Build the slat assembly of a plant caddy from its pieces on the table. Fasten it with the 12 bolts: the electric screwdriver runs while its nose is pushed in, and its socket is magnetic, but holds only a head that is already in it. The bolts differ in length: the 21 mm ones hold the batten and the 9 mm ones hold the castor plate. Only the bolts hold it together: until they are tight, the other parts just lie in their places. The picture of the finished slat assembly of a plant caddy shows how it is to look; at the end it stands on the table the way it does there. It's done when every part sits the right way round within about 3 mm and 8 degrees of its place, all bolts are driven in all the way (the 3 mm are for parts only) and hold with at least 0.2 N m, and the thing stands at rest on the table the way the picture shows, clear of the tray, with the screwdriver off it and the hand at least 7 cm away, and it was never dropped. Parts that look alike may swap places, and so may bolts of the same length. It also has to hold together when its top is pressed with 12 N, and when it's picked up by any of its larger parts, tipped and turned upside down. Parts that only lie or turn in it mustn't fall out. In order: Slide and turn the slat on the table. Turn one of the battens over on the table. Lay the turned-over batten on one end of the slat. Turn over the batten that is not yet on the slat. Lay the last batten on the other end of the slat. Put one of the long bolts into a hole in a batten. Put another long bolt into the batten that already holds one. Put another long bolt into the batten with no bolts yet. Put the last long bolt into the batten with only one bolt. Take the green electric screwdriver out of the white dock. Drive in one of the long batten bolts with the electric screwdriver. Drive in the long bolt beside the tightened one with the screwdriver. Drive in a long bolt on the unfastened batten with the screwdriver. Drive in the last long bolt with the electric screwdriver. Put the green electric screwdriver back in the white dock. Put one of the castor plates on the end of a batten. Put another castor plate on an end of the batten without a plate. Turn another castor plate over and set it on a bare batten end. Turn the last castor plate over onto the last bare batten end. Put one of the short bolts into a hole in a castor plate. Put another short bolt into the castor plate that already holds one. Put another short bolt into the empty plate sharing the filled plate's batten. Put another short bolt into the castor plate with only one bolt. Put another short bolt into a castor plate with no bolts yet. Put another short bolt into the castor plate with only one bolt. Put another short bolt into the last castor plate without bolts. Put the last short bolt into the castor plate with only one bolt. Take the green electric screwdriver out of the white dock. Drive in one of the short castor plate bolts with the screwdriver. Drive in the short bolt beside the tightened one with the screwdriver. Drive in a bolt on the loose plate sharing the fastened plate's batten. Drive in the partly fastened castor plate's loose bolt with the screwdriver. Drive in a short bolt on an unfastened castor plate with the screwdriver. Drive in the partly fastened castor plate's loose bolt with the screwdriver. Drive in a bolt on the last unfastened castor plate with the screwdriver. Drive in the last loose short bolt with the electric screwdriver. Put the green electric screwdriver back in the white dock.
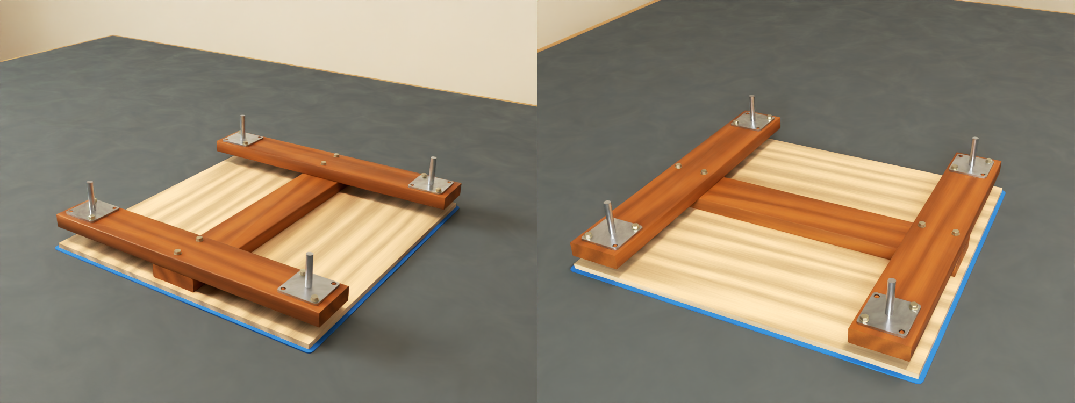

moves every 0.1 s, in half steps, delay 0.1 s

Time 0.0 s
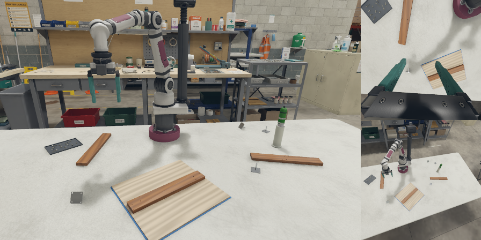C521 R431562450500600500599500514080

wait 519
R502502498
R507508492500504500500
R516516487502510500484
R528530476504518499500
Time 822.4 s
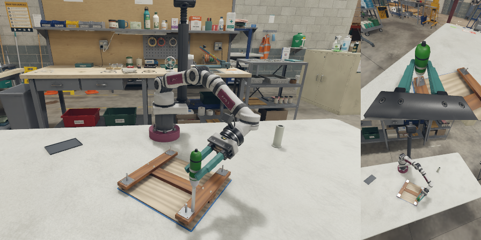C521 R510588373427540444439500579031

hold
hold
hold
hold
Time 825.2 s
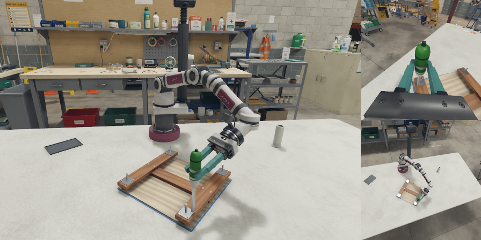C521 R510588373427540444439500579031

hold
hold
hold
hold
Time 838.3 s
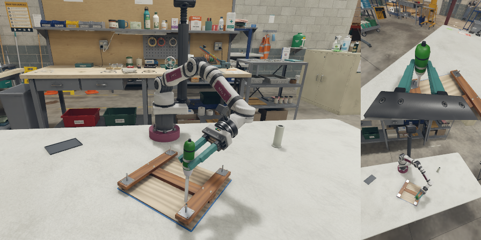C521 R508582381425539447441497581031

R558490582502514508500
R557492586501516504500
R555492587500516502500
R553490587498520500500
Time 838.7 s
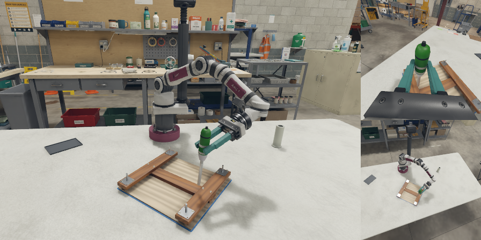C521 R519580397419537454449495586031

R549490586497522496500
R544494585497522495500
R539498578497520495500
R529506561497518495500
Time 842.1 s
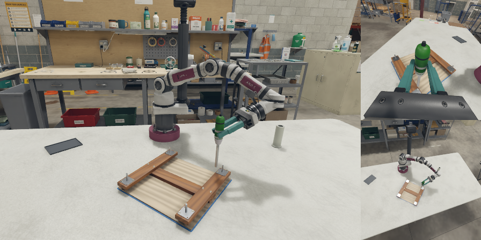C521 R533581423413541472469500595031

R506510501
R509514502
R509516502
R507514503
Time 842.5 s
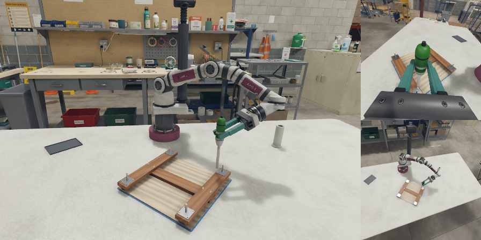C521 R534583423413541472469500595031

R502510502
R500508500
R500506500
R500506500
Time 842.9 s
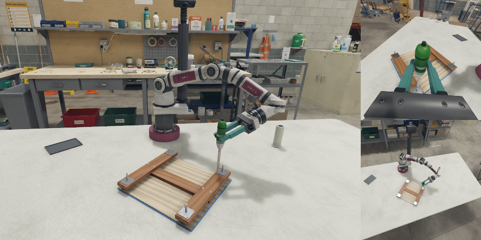C521 R535586424413541472469500595031

R500508500
R500508500
R500506500
hold
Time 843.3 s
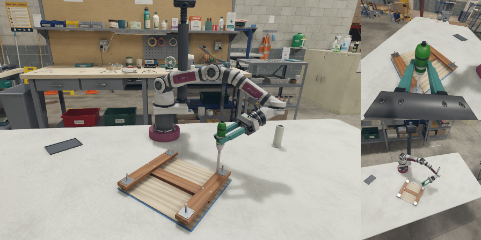C521 R535587424413540472469500595031

R500504500
R500506500
hold
hold
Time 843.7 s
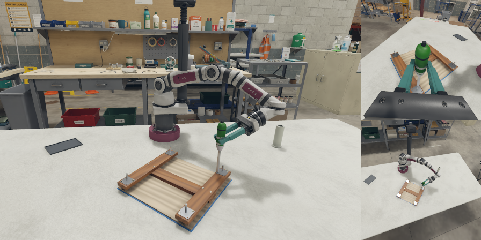C521 R535587424413540472469500595031

hold
R500506500
hold
hold
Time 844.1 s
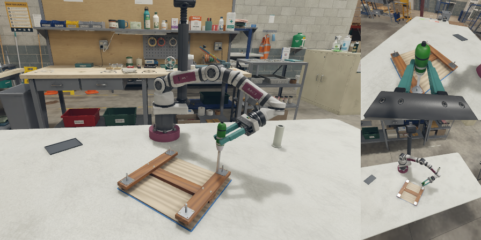C521 R535588424413540472469500595031

hold
hold
hold
hold
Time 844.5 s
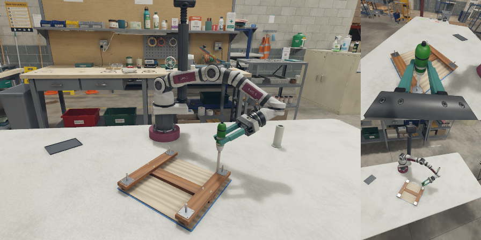C521 R535588424413540472469500595031

hold
hold
hold
R500504500
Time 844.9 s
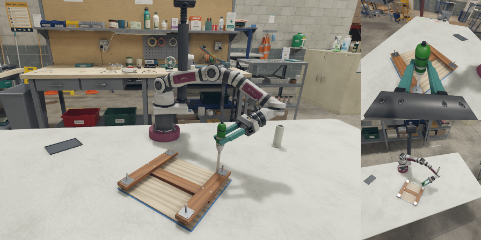C521 R535588424413540472469500595031

hold
R500506500
hold
R500506500
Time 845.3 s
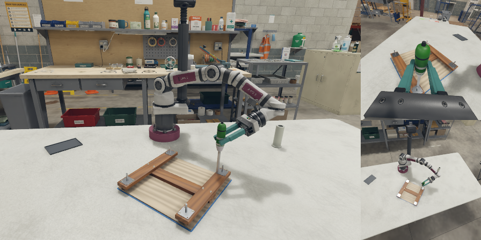C521 R535588424413540472469500595031

hold
hold
hold
R498506502
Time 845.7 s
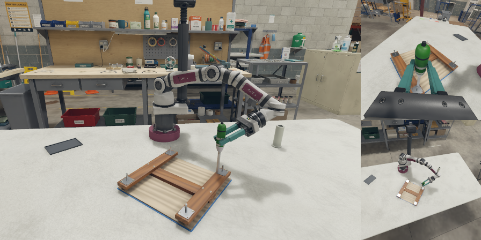C521 R535588424413540472469500595031

hold
hold
R500506500
hold
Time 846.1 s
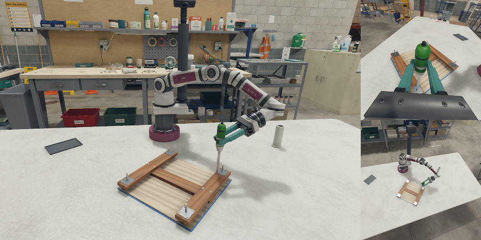C521 R535588424413540472469500595031

hold
hold
hold
hold
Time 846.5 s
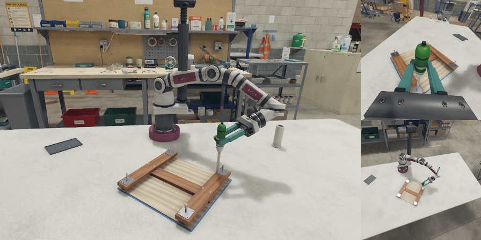C521 R535589424413540472469500595031

hold
hold
hold
hold
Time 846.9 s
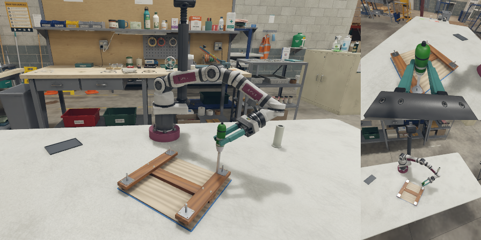C521 R535589424413540472469500595031

hold
hold
R500504500
R500500500
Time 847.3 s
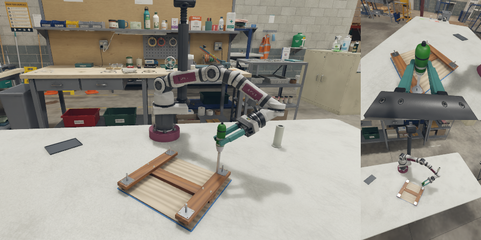C521 R535589424413540472469500595031

R498494500
R500488500
R500480500
R504464499500498498500
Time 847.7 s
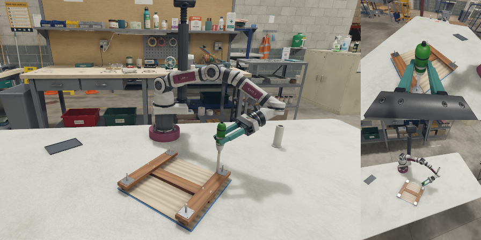C521 R535587424413541472469500595031

R508456500500496498500
R517454503500490500500
R525458503498486502500
R531476504498482502500
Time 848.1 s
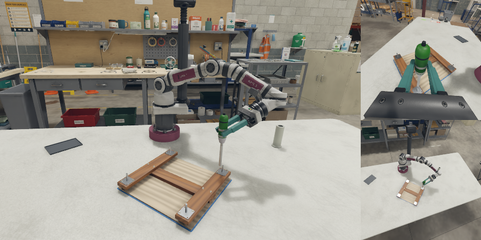C521 R537579424415542468465500594031

R531496504500482500500
R523514503500488500500
R513526501500492502500
R504524501
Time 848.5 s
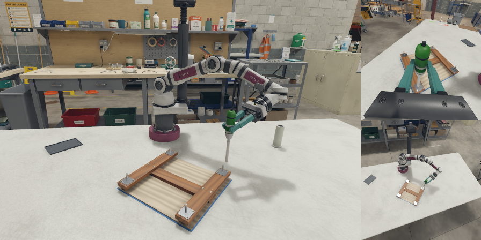C521 R543577425419541459455501589031

R500514500
R500506500
hold
hold
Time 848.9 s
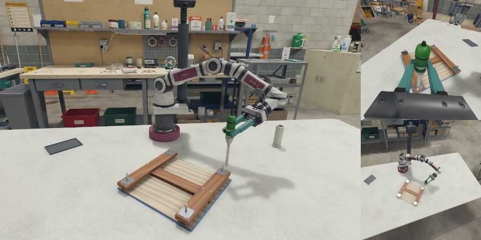C521 R544581425419540457453500588031

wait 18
R500500500
R502504502
R503508504
R505512503
R505514505
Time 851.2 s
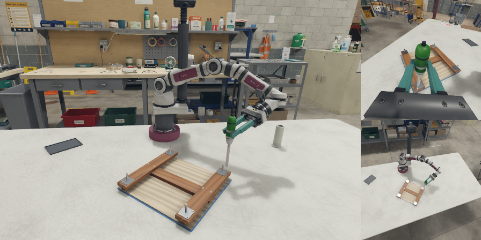C521 R544582425419540457453500588031

R505514503
R504510501
R502508502
R500506500
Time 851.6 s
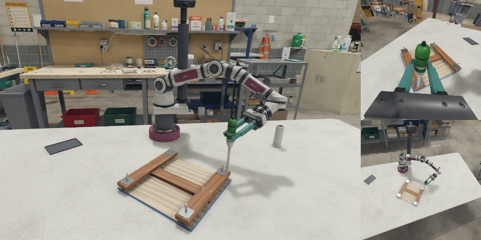C521 R545585426419540457453500588031

R500506500
R502506500
R500508500
R500510500
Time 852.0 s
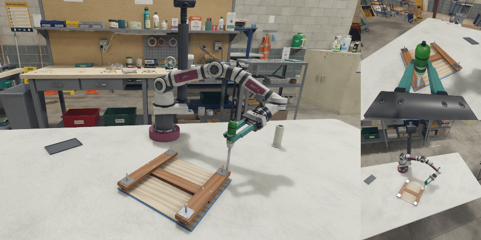C521 R545586426419540457453500588031

R500508500
R498508498
hold
R496508501
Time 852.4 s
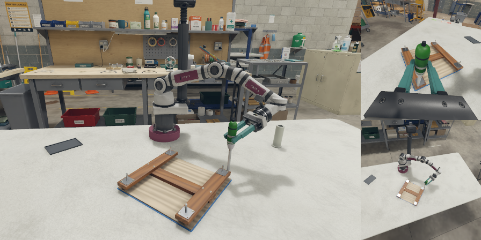C521 R546587425420540456453502588031

R500506500
R499506496
hold
hold
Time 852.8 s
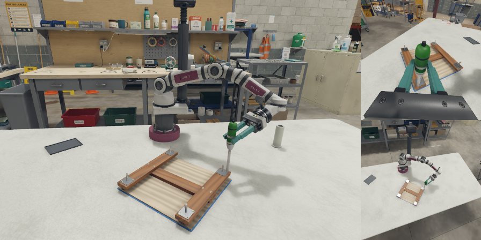C521 R545587425419540457453500588031

hold
R500506500
hold
hold
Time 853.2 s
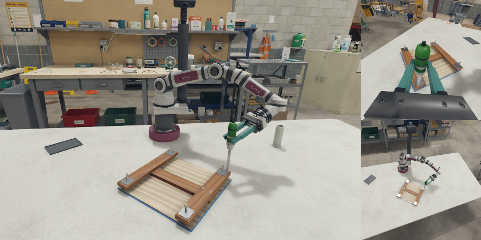C521 R545588425419540457453500588031

hold
R500506500
hold
hold
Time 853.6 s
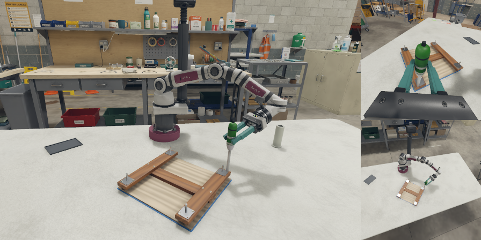C521 R545588425419540457453500588031

hold
hold
hold
hold
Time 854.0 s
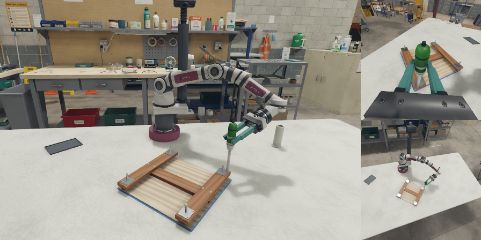C521 R545588425419540457453500588031

hold
hold
hold
hold
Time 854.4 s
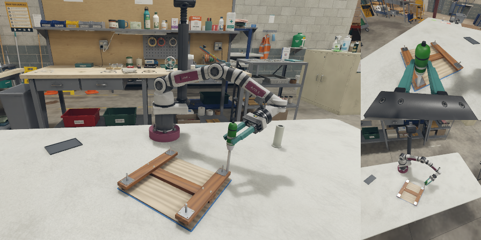C521 R545588425419540457453500588031

R500506500
hold
hold
hold
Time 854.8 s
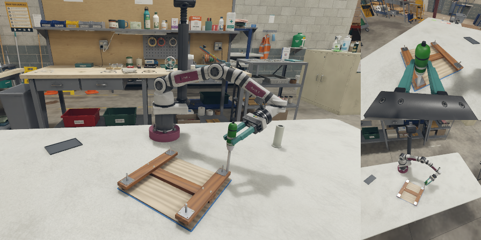C521 R545588425419540457453500588031

hold
hold
R498506502
hold
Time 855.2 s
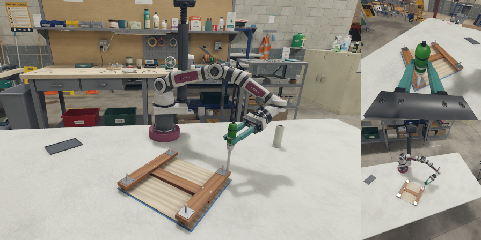C521 R545588425419540457453500588031

hold
hold
hold
hold
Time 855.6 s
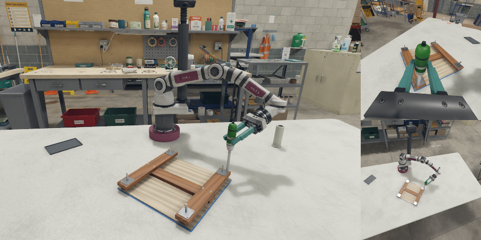C521 R545588425419540457453500588031

hold
hold
hold
hold
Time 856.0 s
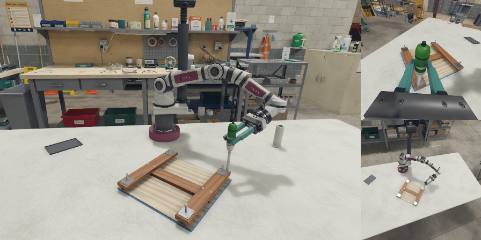C521 R545588425419540457453500588031

hold
hold
hold
hold
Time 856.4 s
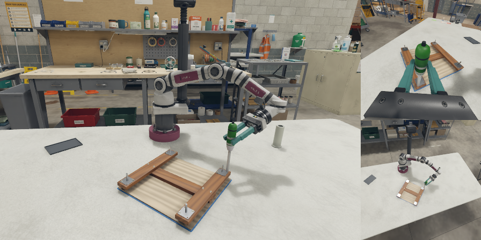C521 R545588425419540457453500588031

hold
hold
hold
hold
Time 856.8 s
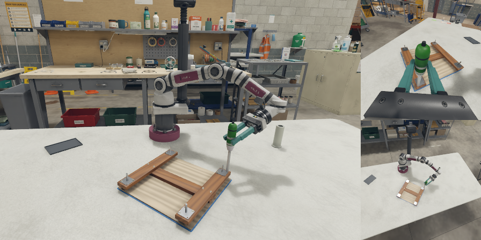C521 R545588425419540457453500588031

hold
hold
hold
hold
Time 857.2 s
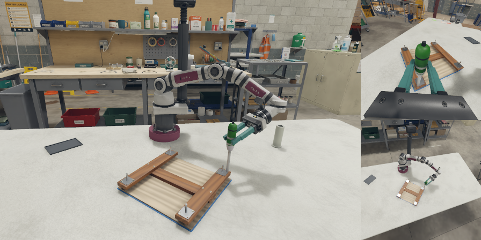C521 R545588425419540457453500588031

hold
hold
hold
hold
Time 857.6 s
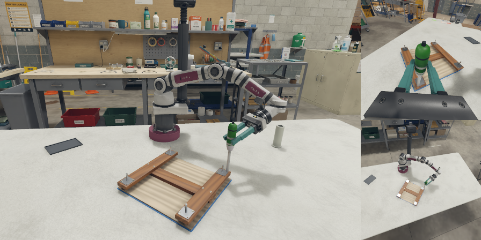C521 R545588425419540457453500588031

hold
hold
hold
hold
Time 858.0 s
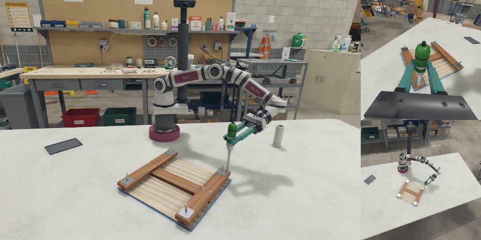C521 R545588425419540457453500588031

hold
hold
hold
hold
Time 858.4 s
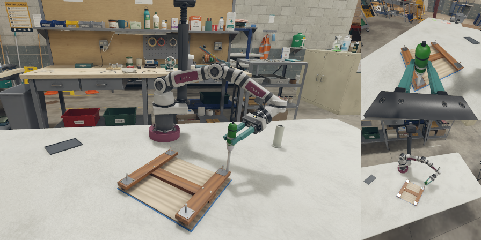C521 R545588425419540457453500588031

hold
hold
hold
hold
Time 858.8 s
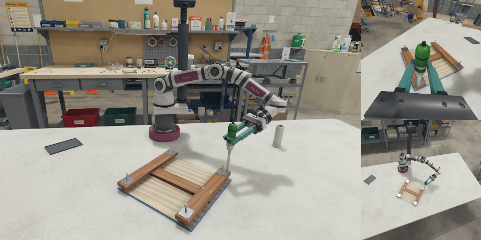C521 R545588425419540457453500588031

hold
hold
hold
hold
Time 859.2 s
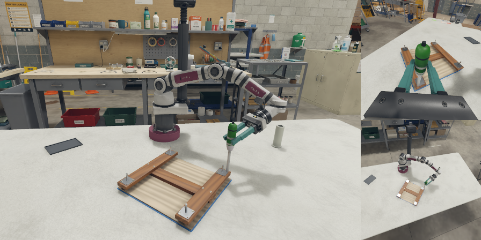C521 R545588425419540457453500588031

hold
hold
hold
hold
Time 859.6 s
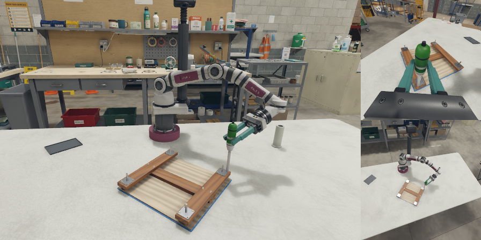C521 R545588425419540457453500588031

hold
hold
hold
hold
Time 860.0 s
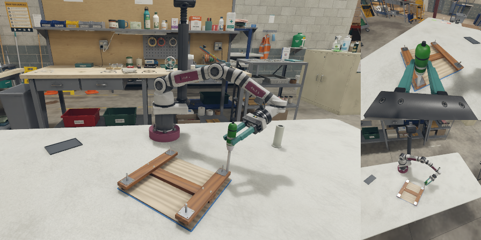C521 R545588425419540457453500588031

hold
hold
hold
hold
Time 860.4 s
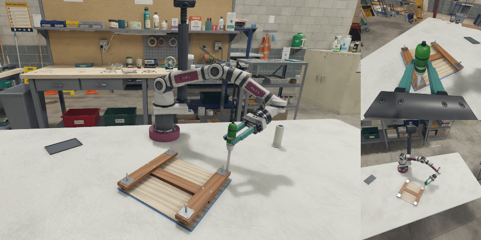C521 R545588425419540457453500588031

hold
hold
hold
hold
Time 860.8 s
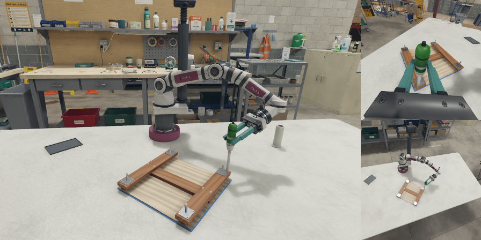C521 R545588425419540457453500588031

hold
hold
hold
hold
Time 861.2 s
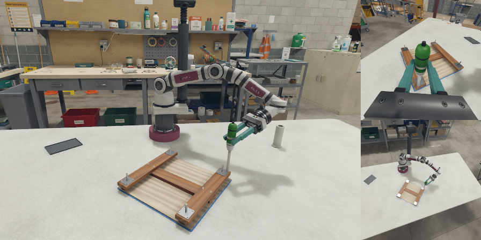C521 R545588425419540457453500588031

hold
hold
hold
hold
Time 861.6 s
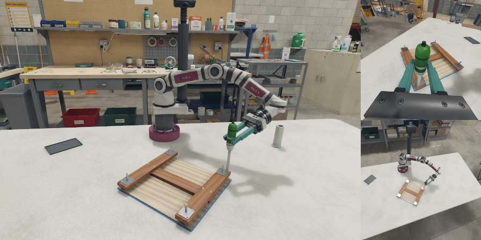C521 R545588425419540457453500588031

hold
hold
hold
hold
